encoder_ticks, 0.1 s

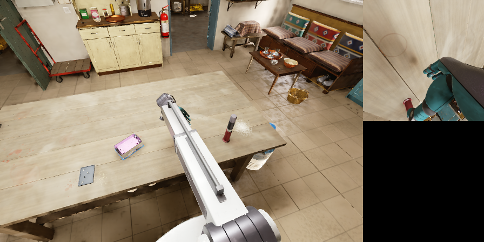R joints -4 81 204 -35 -87 -14, 685 -79 136, -58 -64 -50, 72 -12 -68, 87, tips 15 -4 122, 21 98 121, 4 99 123, -12 100 120, -28 98 101. Torso joints 685. Base. Camera 31 150 904, 65 -19 -73, -27 -96 0
2001,2972,204,1649,1062,1887,87,15,-4,122,21,98,121,4,99,123,-12,100,120,-28,98,101,685,0,0,2048

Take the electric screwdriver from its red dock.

2020,2956,211,1566,1034,1945,87,15,-4,122,21,98,121,4,99,123,-13,100,120,-27,98,100,685,0,0,2048
